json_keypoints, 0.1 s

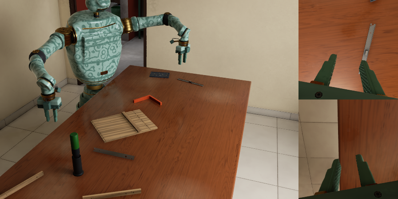R 556 -562 94, 1 0 -100, 69 72 0, 30. L 504 426 176, -1 0 -100, -20 98 0, 45. Base. Camera 1994 -1067 937, -70 56 -45, 62 78 1
{"right": {"points": [555.5, -561.7, 213.7, 539.1, -580.1, 93.6, 573.8, -544.0, 93.8]}, "left": {"points": [505.2, 426.2, 296.2, 498.0, 457.3, 176.1, 510.9, 393.9, 176.3]}, "base": [0.0, 0.0, 0.000]}

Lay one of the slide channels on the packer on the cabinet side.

{"right": {"points": [555.5, -561.8, 213.6, 539.2, -580.2, 93.5, 573.9, -544.1, 93.7]}, "left": {"points": [513.8, 462.0, 264.6, 507.7, 490.2, 144.6, 520.5, 433.9, 144.6]}}
